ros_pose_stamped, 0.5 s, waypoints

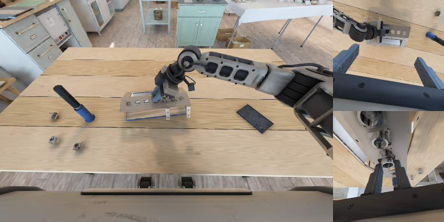R 438 50 143, 3 57 -82, -98 -13 -12, 24. L 400 52 528, 0 0 -100, 0 100 0, 110. Base. Head 0 55. Camera 112 0 501, 57 0 -82, 0 -100 0
right_pose: {position: {x: 0.4378, y: 0.0499, z: 0.1434}, orientation: {x: -0.728, y: 0.618, z: 0.180, w: 0.236}}
right_gripper: {position: 0.0239}
left_pose: {position: {x: 0.3999, y: 0.0524, z: 0.5277}, orientation: {x: 0.000, y: -1.000, z: 0.000, w: 0.002}}
left_gripper: {position: 0.1100}
base: {forward: 0.0000, left: 0.0000, turn_left: 0.000}
head: {pan: 0.000, tilt: 0.961}

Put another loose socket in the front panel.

right_pose: {position: {x: 0.4426, y: 0.0506, z: 0.1337}, orientation: {x: -0.718, y: 0.633, z: 0.219, w: 0.188}}
right_gripper: {position: 0.0003}
left_pose: {position: {x: 0.3999, y: 0.0522, z: 0.5279}, orientation: {x: 0.000, y: -1.000, z: 0.000, w: 0.002}}
base: {forward: -0.0001, left: 0.0000, turn_left: 0.000}
